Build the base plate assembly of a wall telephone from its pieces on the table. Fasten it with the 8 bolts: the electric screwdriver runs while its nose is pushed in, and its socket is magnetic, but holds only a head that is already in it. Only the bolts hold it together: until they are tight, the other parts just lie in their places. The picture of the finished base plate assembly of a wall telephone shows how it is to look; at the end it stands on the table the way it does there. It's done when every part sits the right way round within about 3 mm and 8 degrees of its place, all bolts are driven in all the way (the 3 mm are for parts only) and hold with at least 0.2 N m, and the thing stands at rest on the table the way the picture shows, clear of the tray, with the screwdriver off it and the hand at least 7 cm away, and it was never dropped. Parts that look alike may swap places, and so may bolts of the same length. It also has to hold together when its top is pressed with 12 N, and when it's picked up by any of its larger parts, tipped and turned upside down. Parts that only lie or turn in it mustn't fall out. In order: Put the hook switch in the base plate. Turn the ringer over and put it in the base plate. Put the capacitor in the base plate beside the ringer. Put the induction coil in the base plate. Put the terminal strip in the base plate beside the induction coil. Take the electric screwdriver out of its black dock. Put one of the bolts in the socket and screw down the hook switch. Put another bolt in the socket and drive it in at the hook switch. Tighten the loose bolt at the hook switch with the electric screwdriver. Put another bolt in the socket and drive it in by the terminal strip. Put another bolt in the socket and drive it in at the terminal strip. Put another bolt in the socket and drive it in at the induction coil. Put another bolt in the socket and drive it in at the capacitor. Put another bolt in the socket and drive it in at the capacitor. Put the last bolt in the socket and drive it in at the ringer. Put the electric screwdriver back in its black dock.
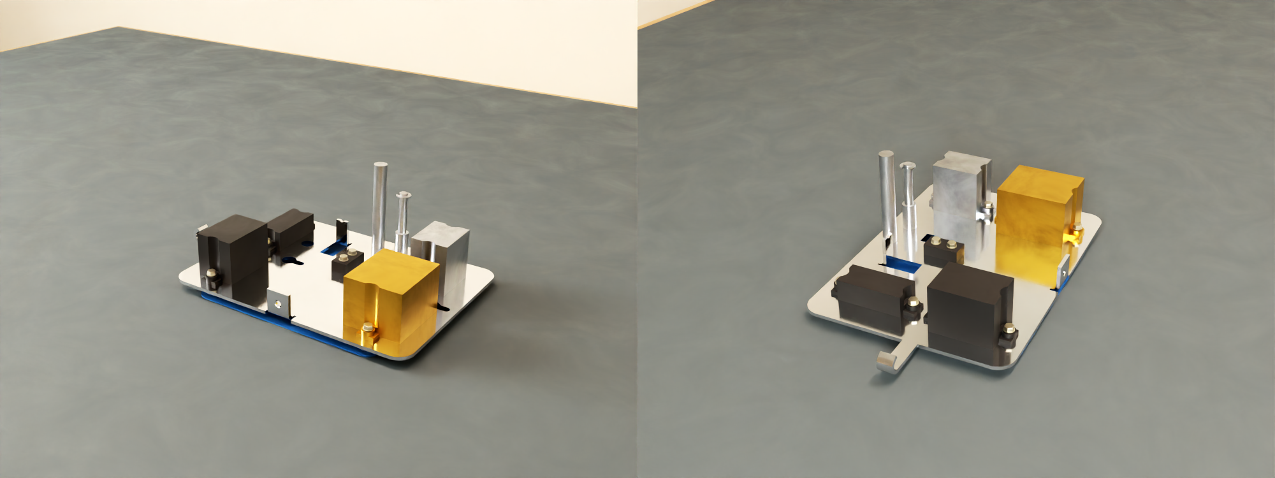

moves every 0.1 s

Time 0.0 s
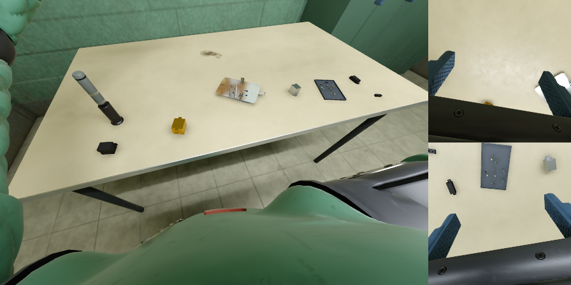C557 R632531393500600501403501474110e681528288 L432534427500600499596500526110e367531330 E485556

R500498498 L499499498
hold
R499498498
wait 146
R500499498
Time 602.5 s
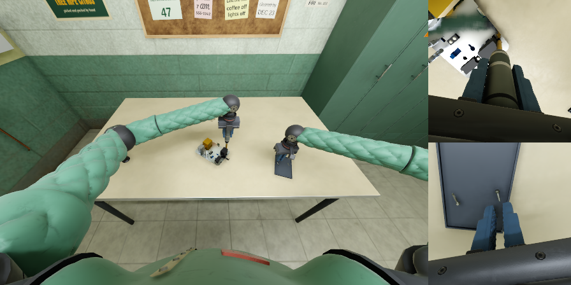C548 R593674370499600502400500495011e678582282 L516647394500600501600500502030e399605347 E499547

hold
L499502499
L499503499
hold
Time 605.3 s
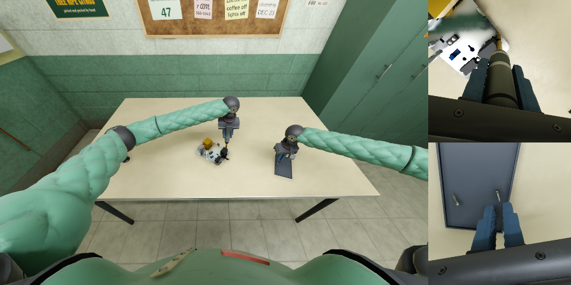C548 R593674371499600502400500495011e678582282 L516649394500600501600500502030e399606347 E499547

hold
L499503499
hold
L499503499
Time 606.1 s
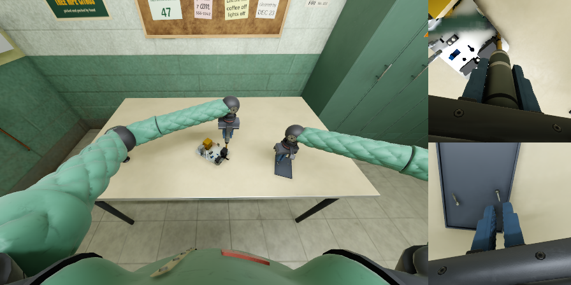C548 R593674371499600502400500495011e678582282 L516649394500600501600500502030e399606347 E499547

hold
L499503499
hold
L499504499
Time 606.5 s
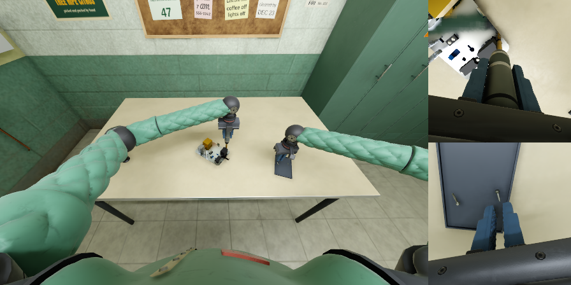C548 R593674371499600502400500495011e677582282 L516649394500600501600500502030e399606347 E499547

hold
L499503499
hold
hold
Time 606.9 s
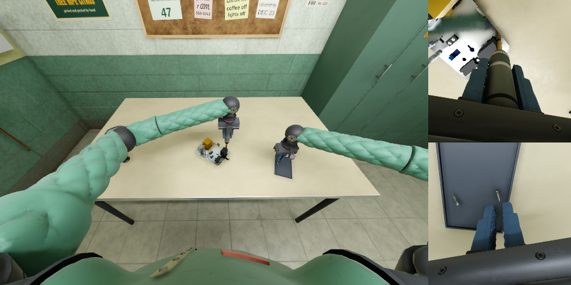C548 R593674371499600502400500495011e677582282 L516649394500600501600500502030e399606347 E499547

hold
hold
hold
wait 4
Le554611447
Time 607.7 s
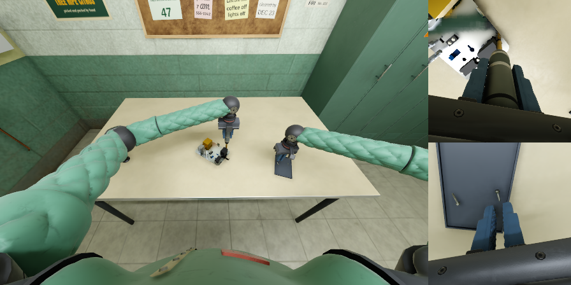C548 R593674371499600502400500495011e677582282 L516649394500600501600500502030e399606347 E499547

hold
hold
hold
hold
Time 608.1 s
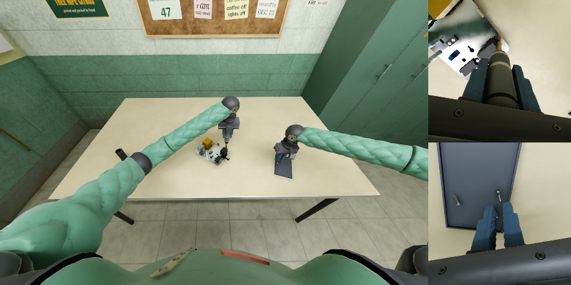C548 R593674371499600502400500495011e677582282 L516649394500600502600500503029e411633333 E499547

hold
hold
hold
hold
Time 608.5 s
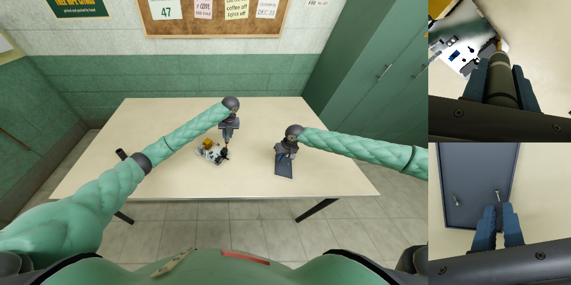C548 R593674371500600502400500495011e677582282 L516649394500600502600500502029e411633333 E499547

hold
hold
hold
hold
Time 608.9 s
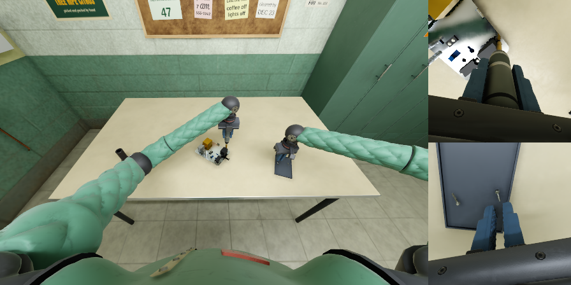C548 R593674371499600502400500495011e677582282 L516649394500600502600500502029e411633333 E499547

hold
hold
hold
hold
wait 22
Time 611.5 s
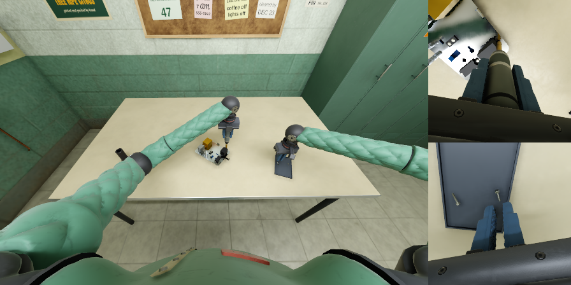C548 R593674371499600502400500495011e677582282 L516649394500600502600500502029e411633333 E499547

hold
hold
hold
hold
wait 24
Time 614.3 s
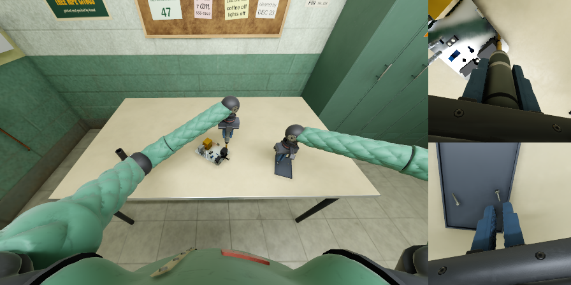C548 R593674371499600502400500495011e677582282 L516649394500600502600500502029e411633333 E499547

R499500497 L500502498e501496503
R499502495 L500500498e498491506
R499504493 L500497498e497488508
R499506491 L499494498e497488508
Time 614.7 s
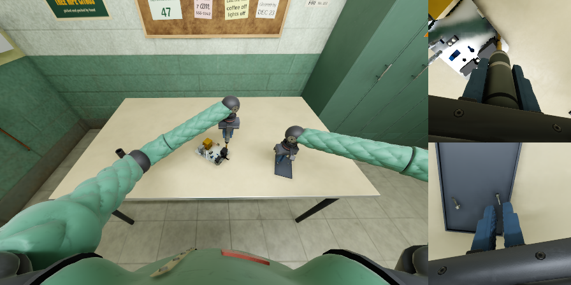C548 R593675369499600502400500495011e678582281 L516648394500600502600500502029e410630335 E499547

R499507489500499499500 L499490498e497487509
R499507489 L499486498e497484511
R499506492 L499476498e497476515
R499505494 L499474498e496471517
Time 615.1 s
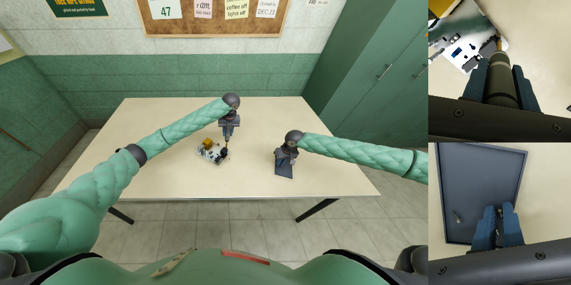C548 R593679365500600502400500494011e678582279 L516643393500600502600500501029e407623339 E499547

R499505497 L500478499e497474515
R499504498 L500486500e499482510
R499502499 L500492500
hold
